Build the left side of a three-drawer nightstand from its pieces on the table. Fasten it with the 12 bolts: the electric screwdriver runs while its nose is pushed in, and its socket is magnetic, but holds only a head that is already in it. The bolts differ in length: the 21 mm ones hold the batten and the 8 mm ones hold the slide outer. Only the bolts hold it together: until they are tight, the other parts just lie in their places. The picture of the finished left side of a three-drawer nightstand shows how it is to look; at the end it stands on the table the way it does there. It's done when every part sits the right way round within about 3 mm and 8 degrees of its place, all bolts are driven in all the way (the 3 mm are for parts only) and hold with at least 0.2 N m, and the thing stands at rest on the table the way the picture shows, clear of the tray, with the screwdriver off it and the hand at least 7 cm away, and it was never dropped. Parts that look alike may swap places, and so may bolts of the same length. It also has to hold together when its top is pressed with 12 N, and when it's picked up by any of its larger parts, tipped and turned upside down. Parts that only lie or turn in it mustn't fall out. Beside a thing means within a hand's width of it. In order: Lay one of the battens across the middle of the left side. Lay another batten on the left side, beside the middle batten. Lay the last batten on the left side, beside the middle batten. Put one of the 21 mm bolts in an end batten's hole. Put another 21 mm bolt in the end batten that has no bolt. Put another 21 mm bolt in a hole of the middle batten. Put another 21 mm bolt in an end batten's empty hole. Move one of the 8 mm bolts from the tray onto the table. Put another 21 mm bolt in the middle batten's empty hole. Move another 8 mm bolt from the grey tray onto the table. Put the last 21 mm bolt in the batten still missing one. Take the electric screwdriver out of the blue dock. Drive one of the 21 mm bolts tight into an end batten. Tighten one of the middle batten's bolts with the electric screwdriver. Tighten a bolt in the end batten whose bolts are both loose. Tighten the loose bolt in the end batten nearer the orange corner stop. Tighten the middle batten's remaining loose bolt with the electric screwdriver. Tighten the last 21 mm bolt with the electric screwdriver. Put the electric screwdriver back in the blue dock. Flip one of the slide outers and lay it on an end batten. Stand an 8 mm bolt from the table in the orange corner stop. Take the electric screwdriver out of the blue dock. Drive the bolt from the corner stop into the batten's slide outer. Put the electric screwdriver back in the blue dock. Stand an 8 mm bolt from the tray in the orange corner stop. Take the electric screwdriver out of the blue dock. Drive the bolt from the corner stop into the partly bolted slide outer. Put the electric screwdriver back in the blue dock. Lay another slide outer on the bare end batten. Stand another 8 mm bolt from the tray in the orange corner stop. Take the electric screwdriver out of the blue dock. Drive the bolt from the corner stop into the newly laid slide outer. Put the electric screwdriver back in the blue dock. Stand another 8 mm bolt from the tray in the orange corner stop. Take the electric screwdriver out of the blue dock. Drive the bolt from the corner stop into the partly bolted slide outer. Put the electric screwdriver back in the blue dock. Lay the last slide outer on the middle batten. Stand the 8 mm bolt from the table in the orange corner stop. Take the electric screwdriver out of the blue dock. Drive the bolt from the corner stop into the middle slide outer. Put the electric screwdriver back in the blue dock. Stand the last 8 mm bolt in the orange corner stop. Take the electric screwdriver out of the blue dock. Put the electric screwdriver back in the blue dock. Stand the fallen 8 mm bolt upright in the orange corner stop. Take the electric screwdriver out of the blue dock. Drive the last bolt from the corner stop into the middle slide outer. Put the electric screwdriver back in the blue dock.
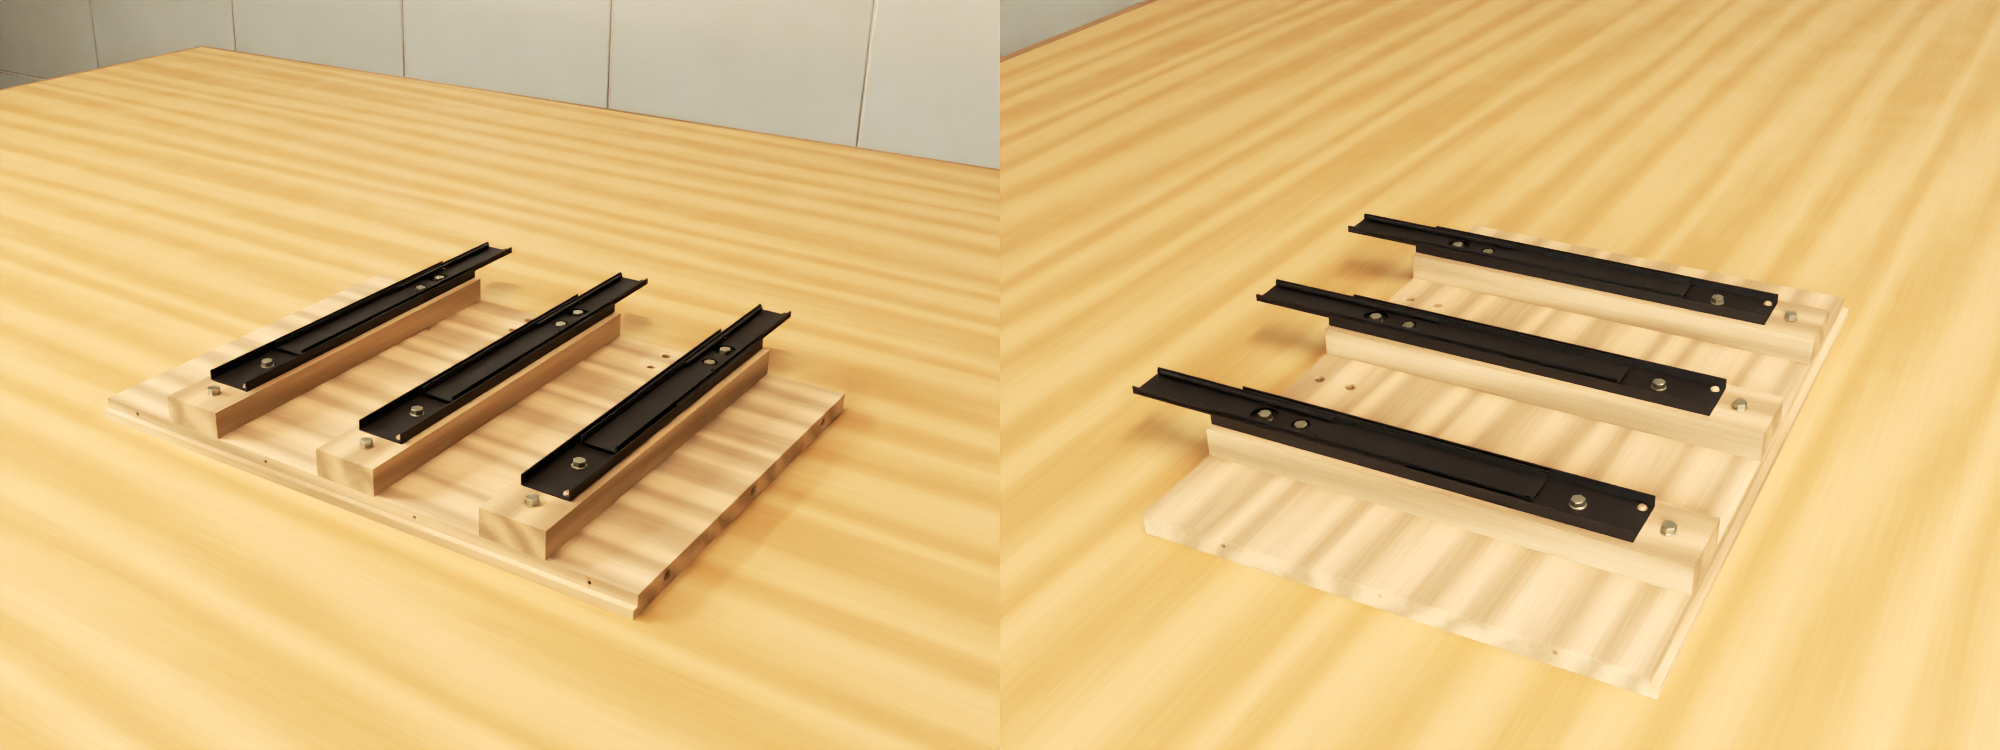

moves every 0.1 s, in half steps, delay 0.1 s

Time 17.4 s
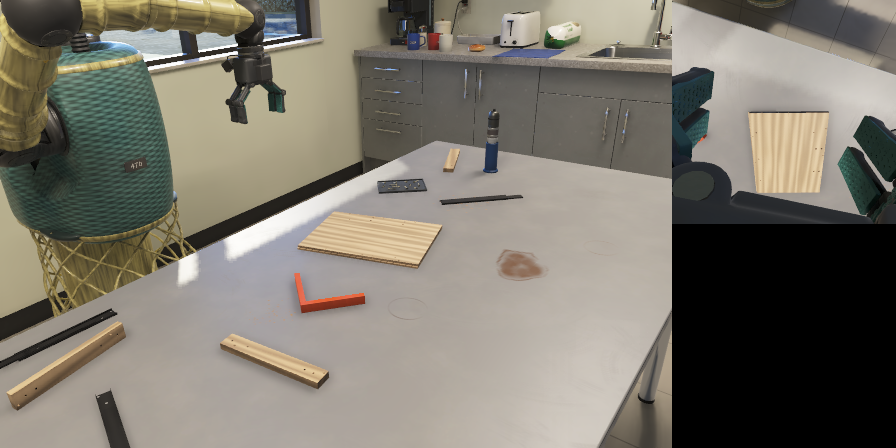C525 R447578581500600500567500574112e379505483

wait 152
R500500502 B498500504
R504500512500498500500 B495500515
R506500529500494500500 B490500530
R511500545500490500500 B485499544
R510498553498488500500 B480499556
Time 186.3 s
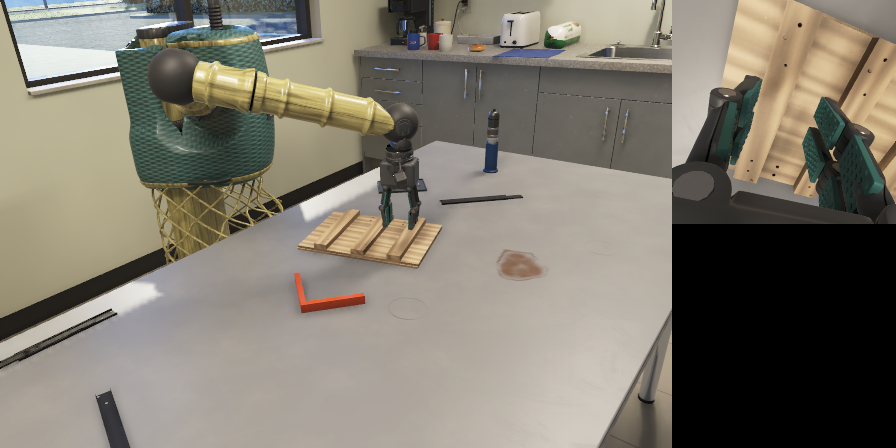C525 R530633542500600500407500537050e414543531

R513470589500490500514
R511480593500490500500
R512488595502490500506
R516492599502490500500e541480516
R519494600500490500507
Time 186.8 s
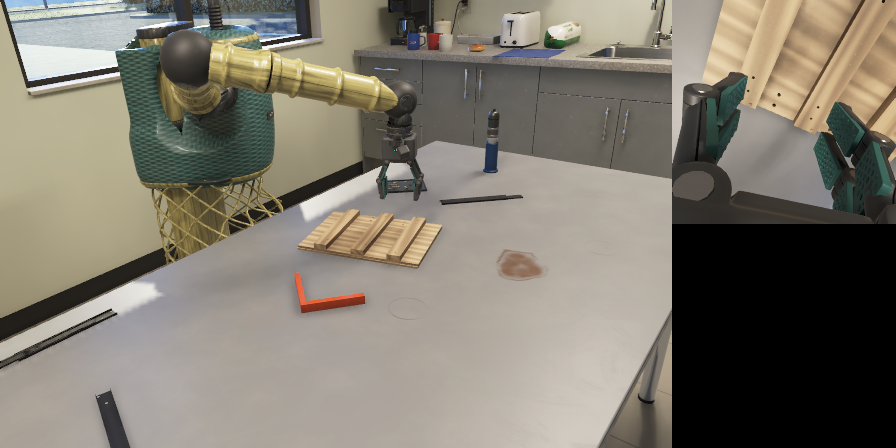C525 R534627569500600500404501527071e424534536

R519494602500490500500
R519494600502490500506
R516494597502490500500
R512496595502490500507
R516500597502490500500e559482528
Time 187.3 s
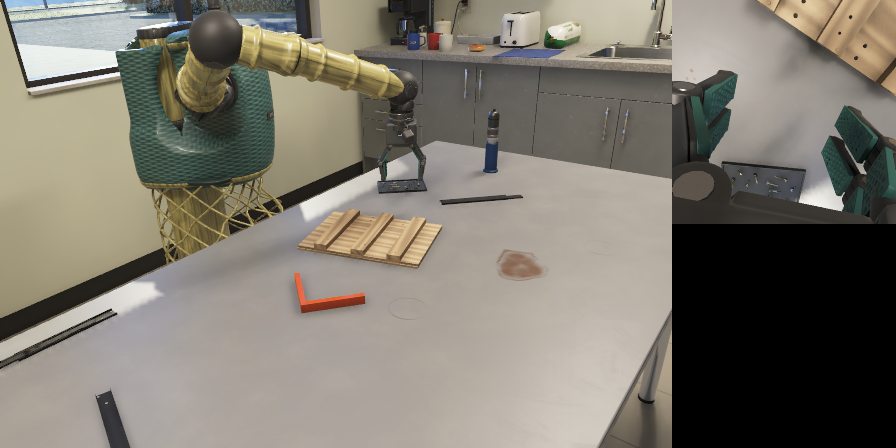C525 R538625596500600500402500517094e439526544

R519504600500490500504
R519510600500490500500
R516512597502490500500
R513512587502490500500
R513514575502490500500
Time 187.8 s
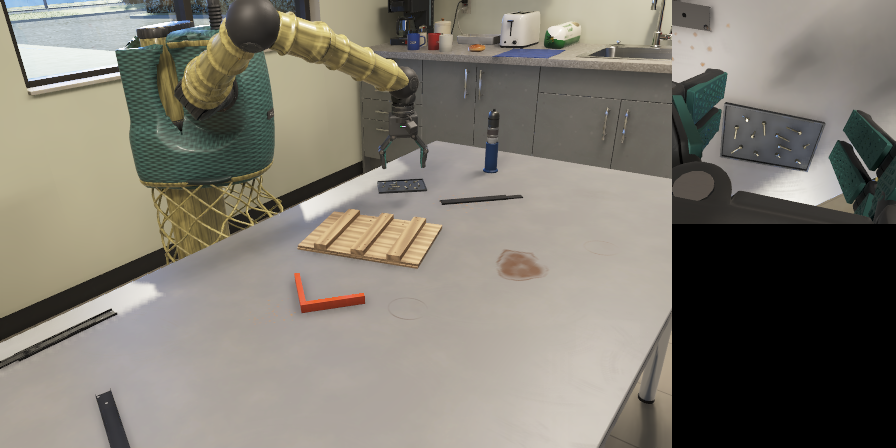C525 R543628623500600500400500508098e457521555

R513516559502492500500e542504526
R511514545502494498505
R507512531502496498500
R503508520500496500500
R501506510500498500497
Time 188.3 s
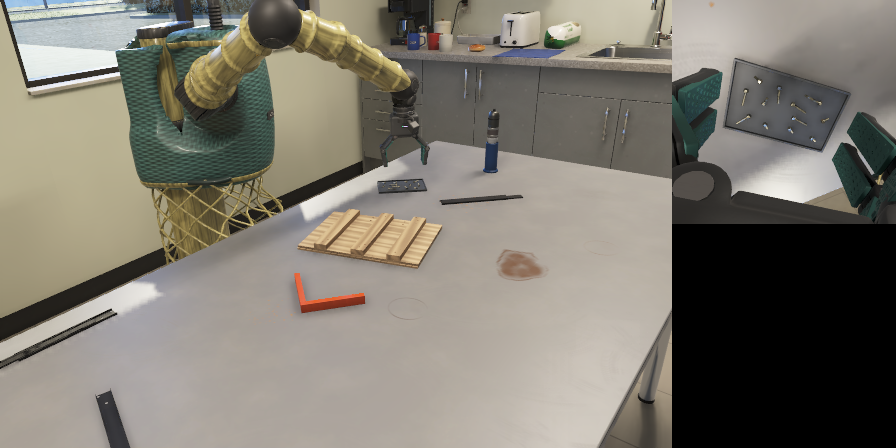C525 R545632634501600500400501502103e465521560

hold
hold
hold
hold
hold
hold
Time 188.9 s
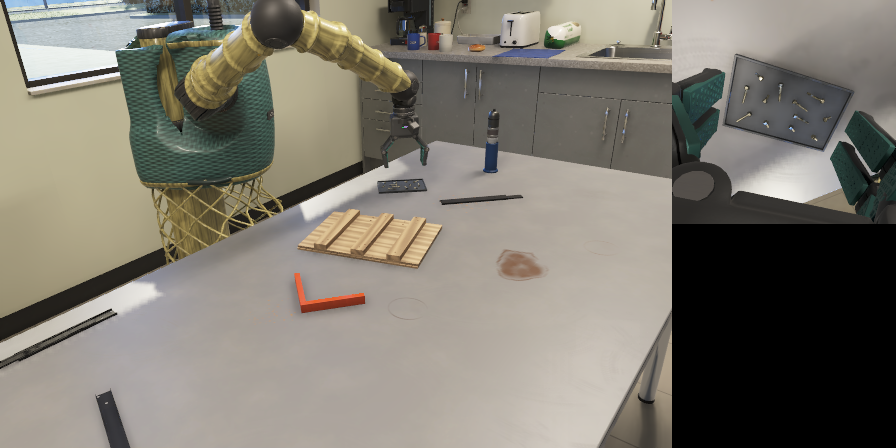C525 R545632634501600500400501502101e466521561

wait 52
R501500496500498500500
R505502491498494500500
R505510489498492500500
R505518489498490500500
R504526487498490500500
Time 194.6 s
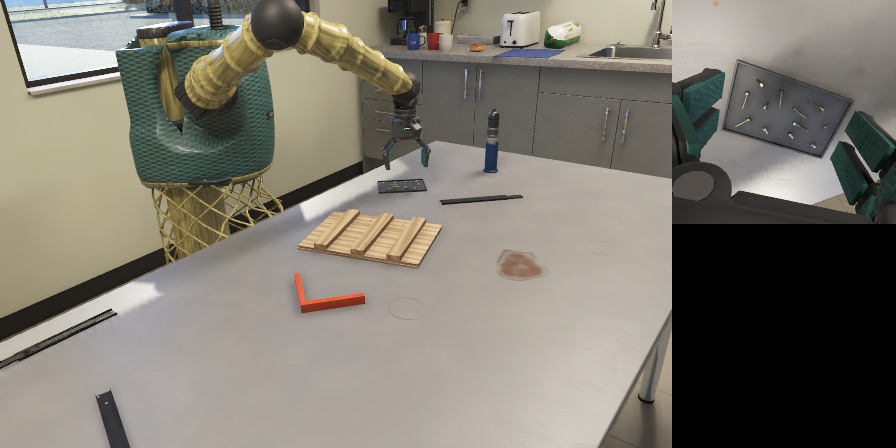C525 R546634632500600499400500496101e467522560

R504528485496490501460
R504530487496490499460
R505528491498492498460
R501524494500496500460
R499516496500498500469
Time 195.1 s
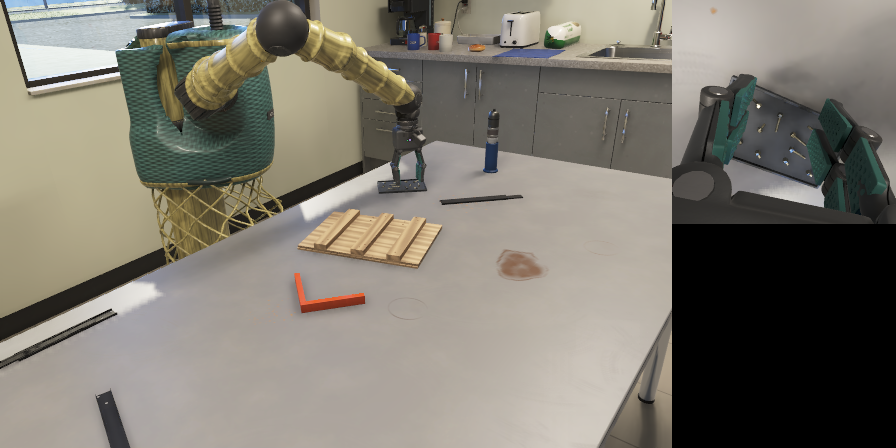C525 R547642629500600497401500488041e469526560

R500508498
hold
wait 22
R500500502500500500492
R500502500
R500506500498500500485
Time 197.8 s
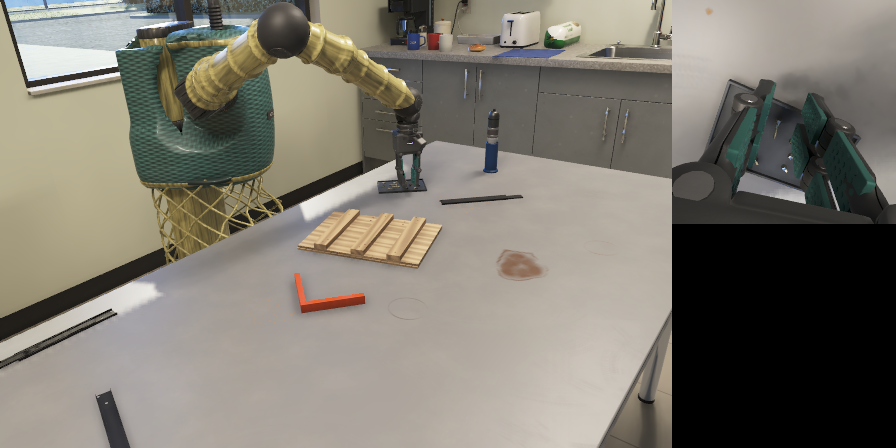C525 R547643629501600497401500488023e469526560

R498508500
R498510500
R500510500500502500500
R500510500
R500510502
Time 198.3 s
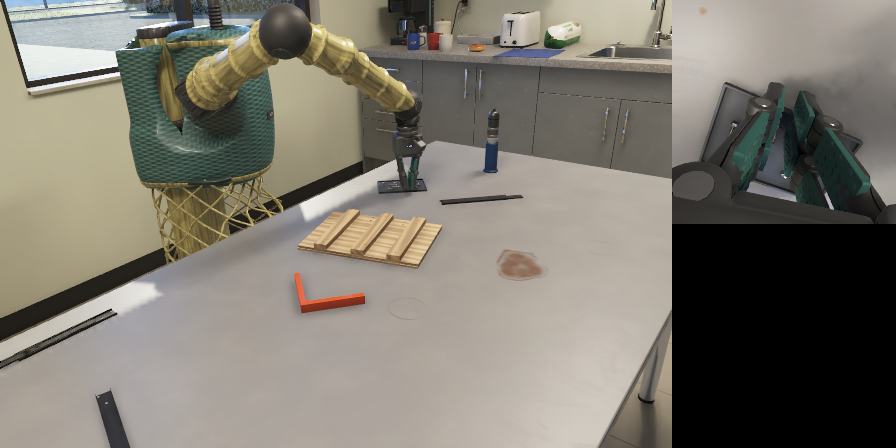C525 R547646628501600496401500489012e470527561

R500510502500500500503
R500508500
R500506500
R500504502500500500496e499508496
R500502502
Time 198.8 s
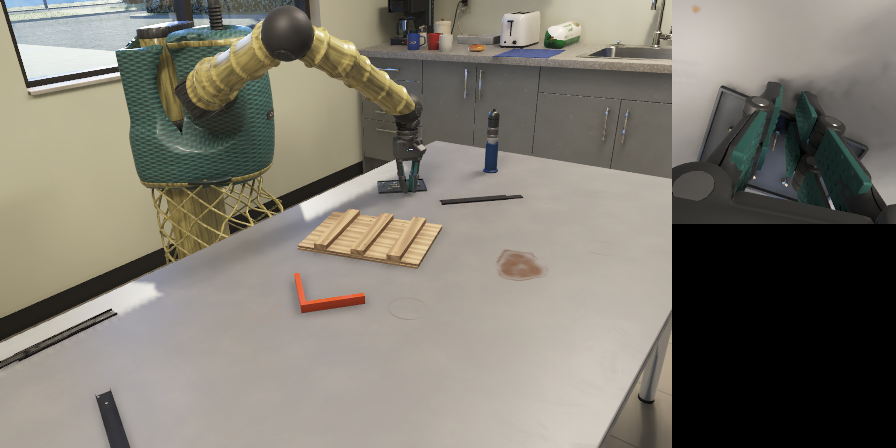C525 R547648629500600496401500489015e471529561

R500502500
R498504500
hold
R500500500
hold
hold
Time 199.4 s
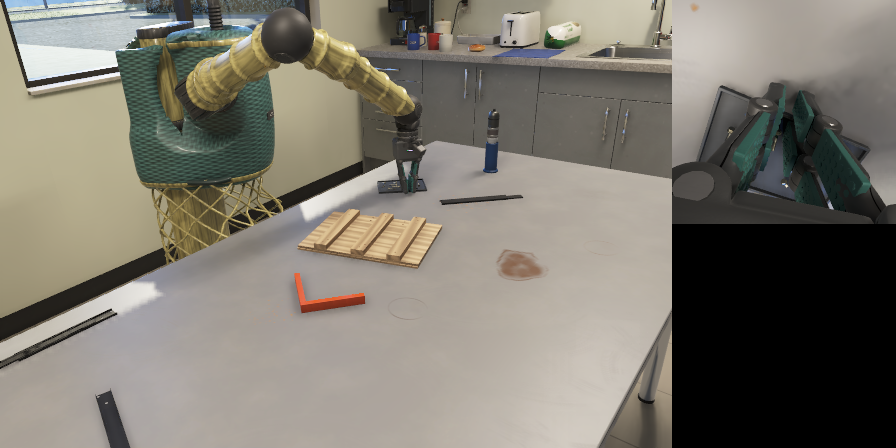C525 R547649629500600497401500489011e471529560

hold
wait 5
R498500502500500500494
R498500502500500500494
hold
hold
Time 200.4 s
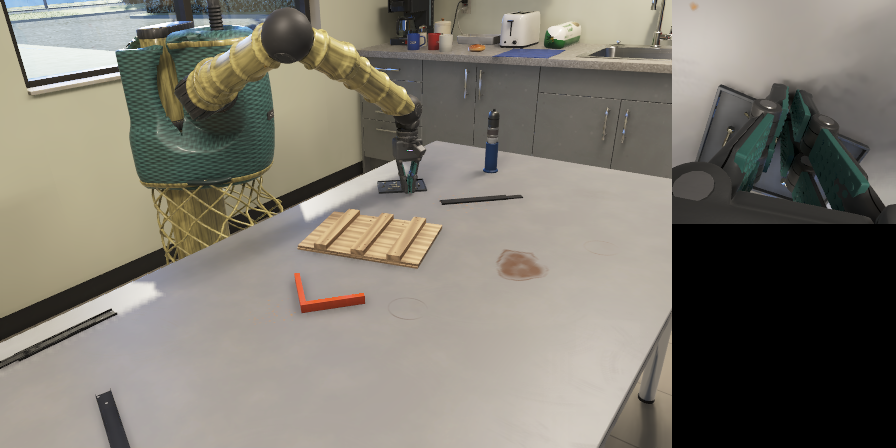C525 R547649629500600497401500489007e471529560

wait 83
R502498500
R502492500
R502482498498500498500
R499470494494500499500
R498458488488500500500
R499450478482500499500
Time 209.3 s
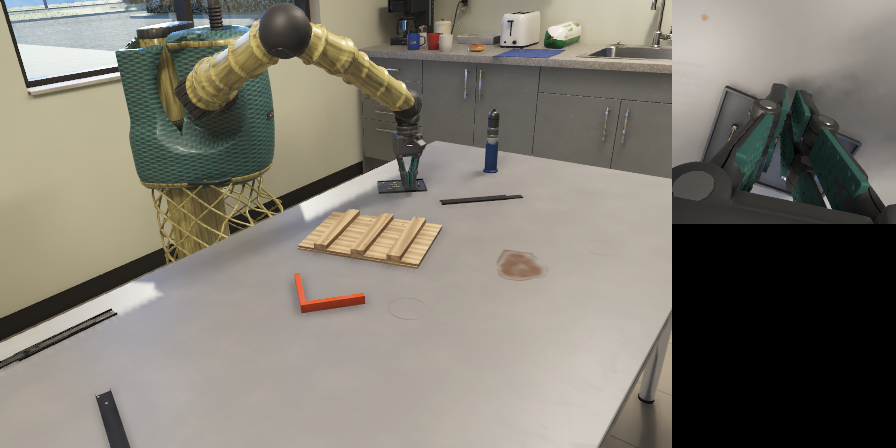C525 R547642627501600492401500489007e469525561

R497444466475500497500
R493442454467500497500
R491444441459502498500
R493446426453502497500
R494454416449500497500e500448540
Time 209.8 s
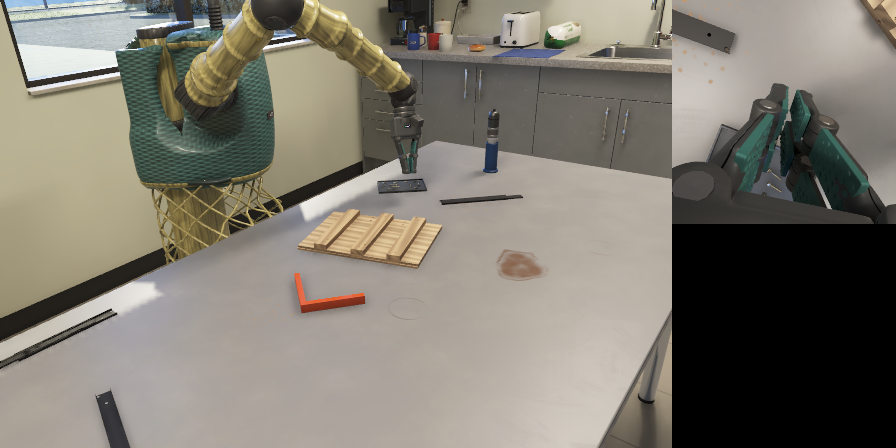C525 R546627612504592461401500490007e466509569

R493464412447500496500
R495474408445502496500
R497480408445502496500
R495488408443502496500
R493498408443500496500
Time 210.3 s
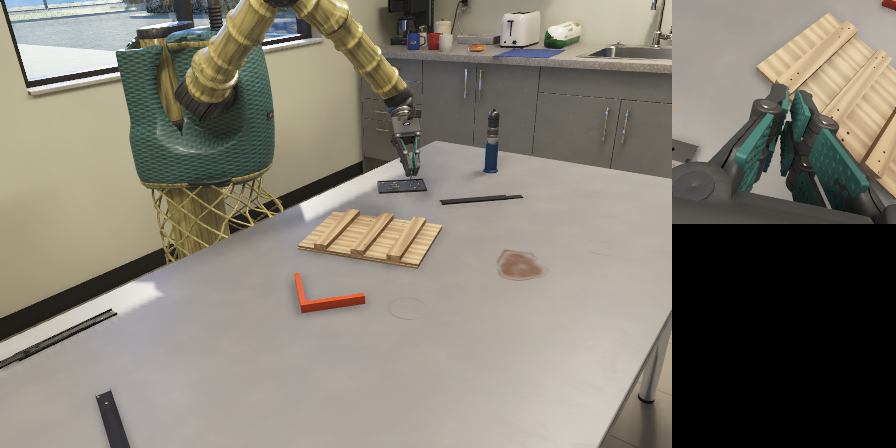C525 R544620587507562422400500491007e471500581

R494506414445500496500
R495510422449502495500
R496512434455500496500
R497514448461500498500
R495514462471500498500
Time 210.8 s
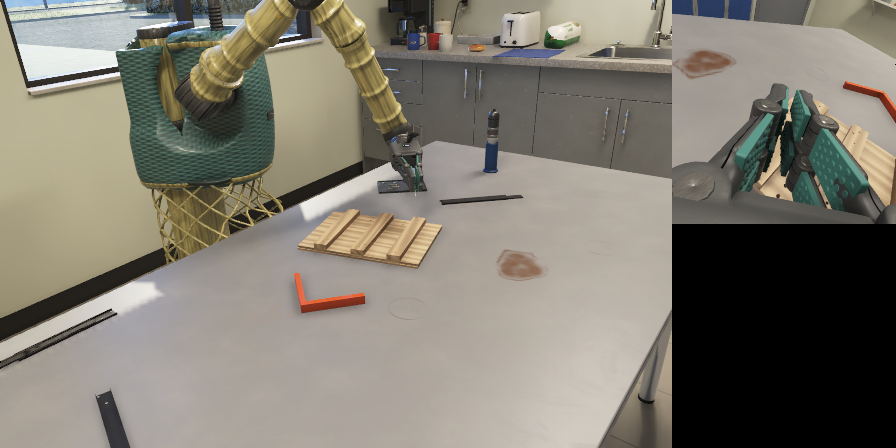C525 R543623567508522403400500491007e486506592

R496512474480500499500
R498508486488500500500
R499504496494500499500
hold
hold
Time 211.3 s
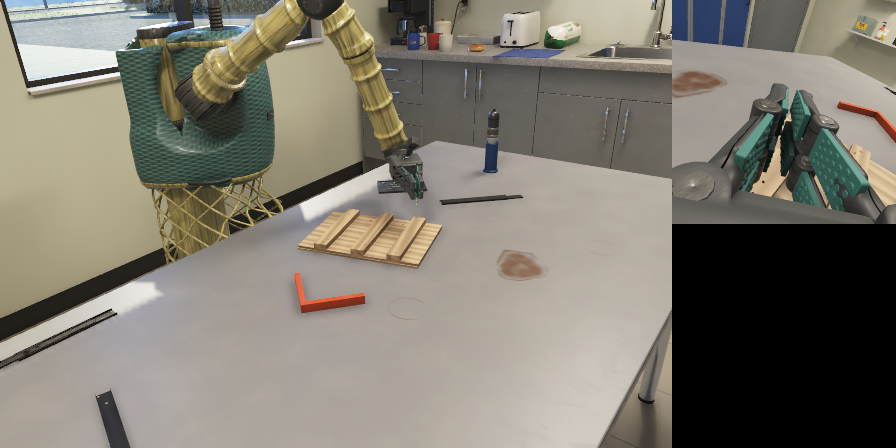C525 R543625563509512401400500491007e490510595

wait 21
R500506500
R500516500
R500530498
R498540498
R498540498500500502500
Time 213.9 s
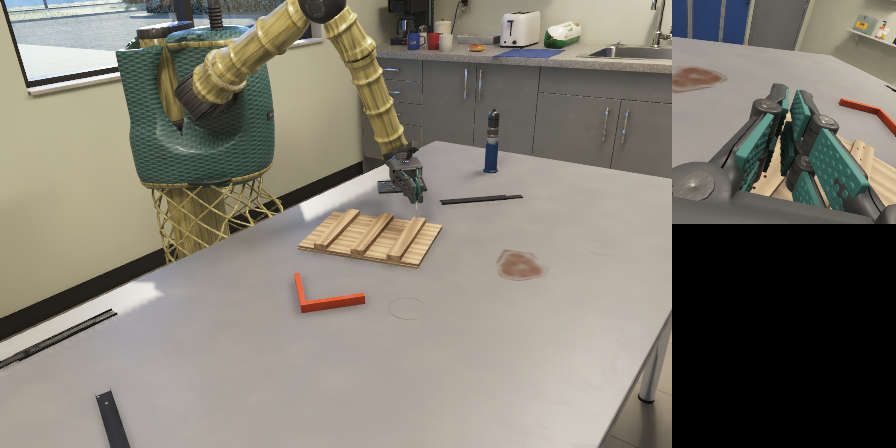C525 R543630563508512401400500491007e493515594

R500532498
R500522500
R500512500
hold
hold
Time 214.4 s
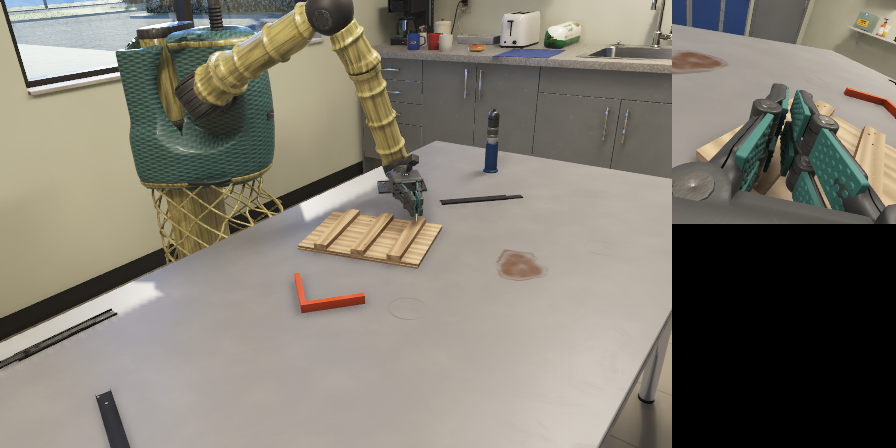C525 R543636562508512401400499491007e496520594

R498500502
hold
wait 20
R500500502
R500502502500502498500
hold
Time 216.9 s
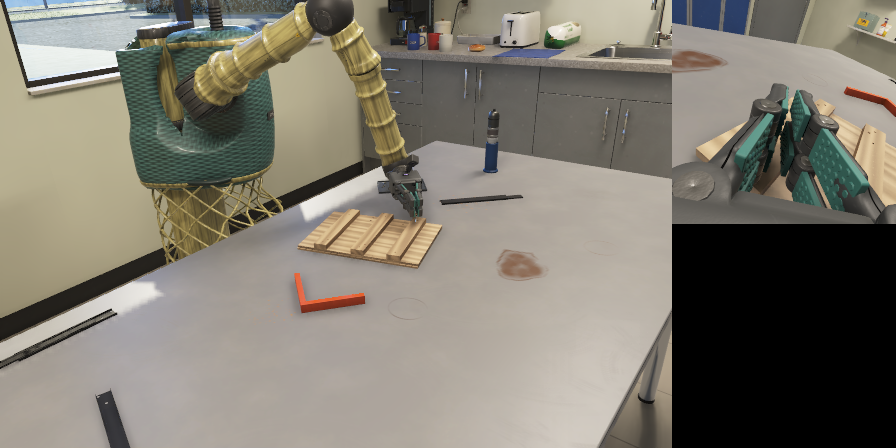C525 R542637562508512401400499491007e496520594

R500502500500500500500
hold
hold
R500502502
hold
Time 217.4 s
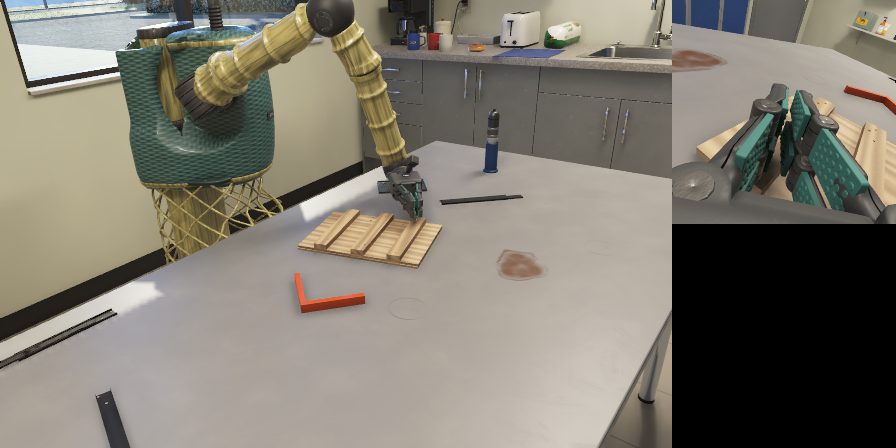C525 R542637563508512401400500492007e496520594

R500502500
R500502500
R500504502
R500506502
R500504500
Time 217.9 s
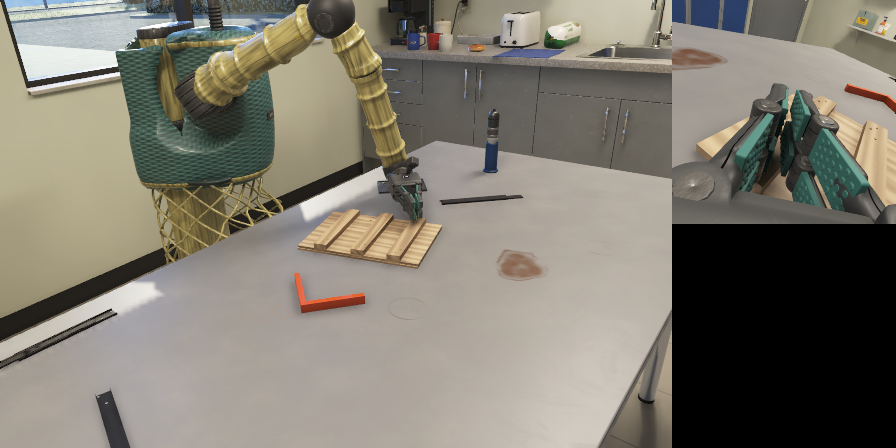C525 R542638563508512401400500492007e497522594

R500502500
R500502500
hold
hold
hold
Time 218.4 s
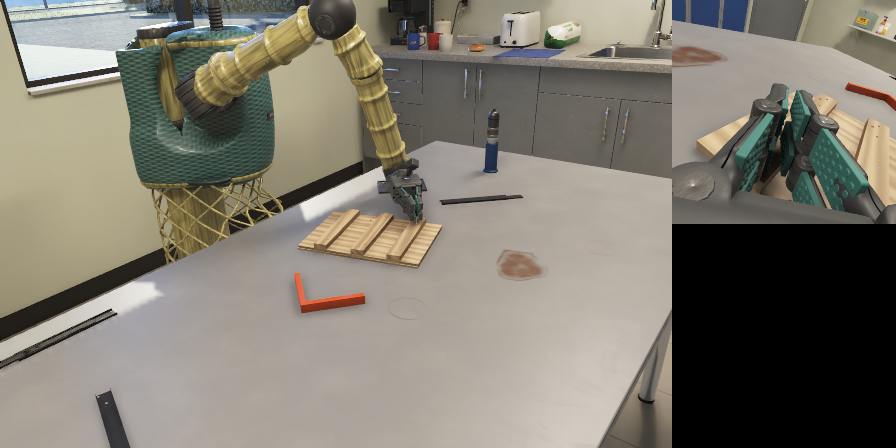C525 R542639563508512401400500492007e497522594

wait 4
R500500500500500500506
hold
hold
R500498502
hold
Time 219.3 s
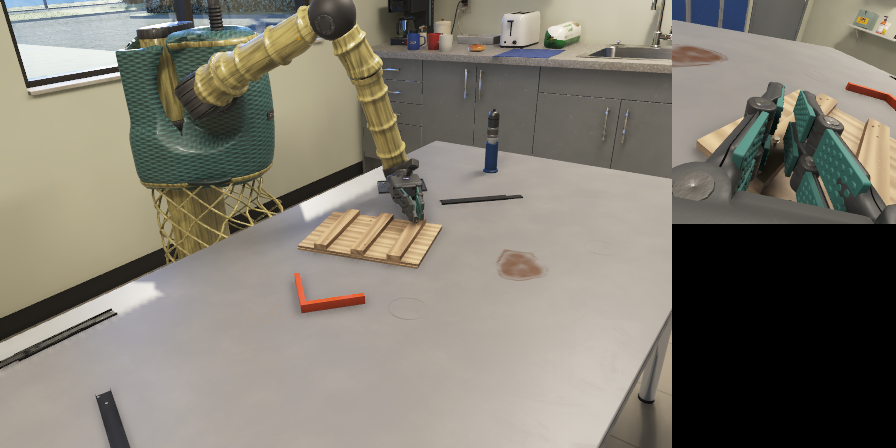C525 R543639563508512401400500492013e497522594

hold
R500500500
hold
hold
hold
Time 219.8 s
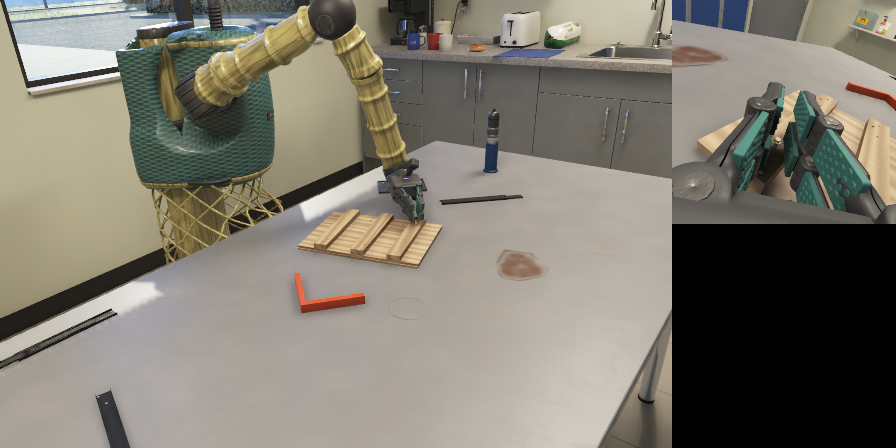C525 R543639563508512401400500492013e497522594

hold
hold
hold
hold
hold
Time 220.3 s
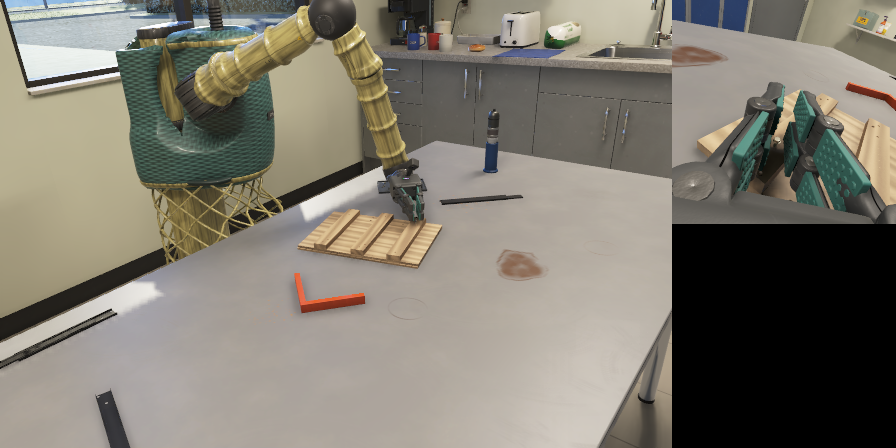C525 R543639563508512401400500492013e497522594

hold
hold
hold
hold
hold
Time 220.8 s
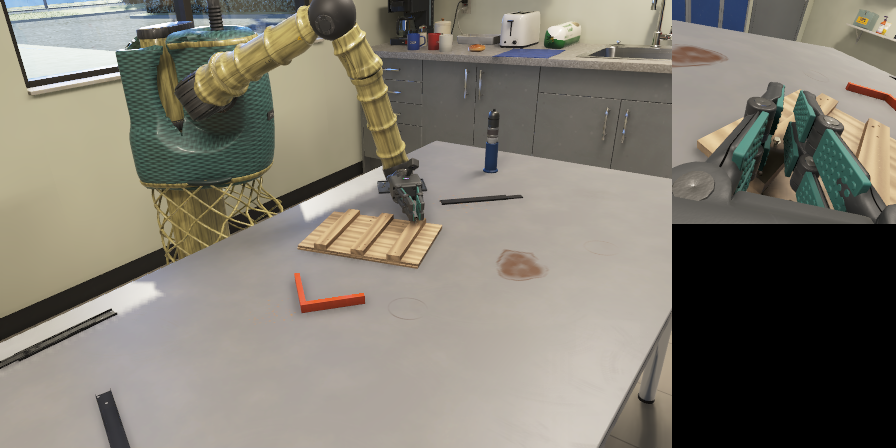C525 R543639563508512401400500492013e497522594

hold
hold
hold
hold
hold
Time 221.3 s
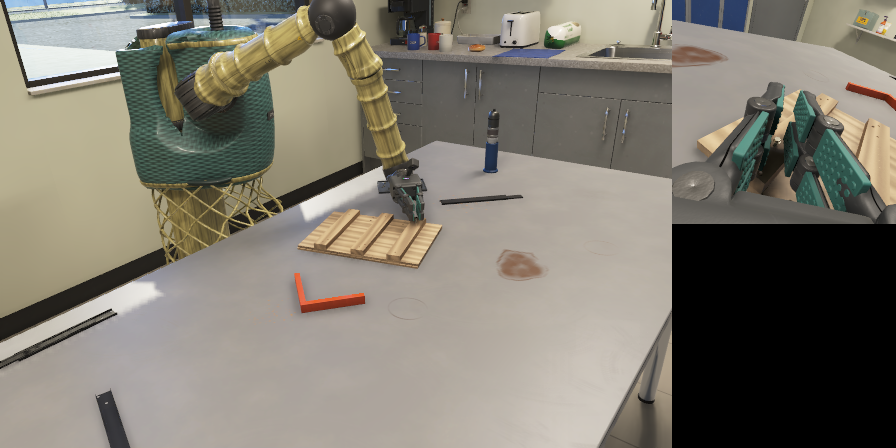C525 R543639563508512401400500492013e497522594

hold
hold
hold
hold
hold
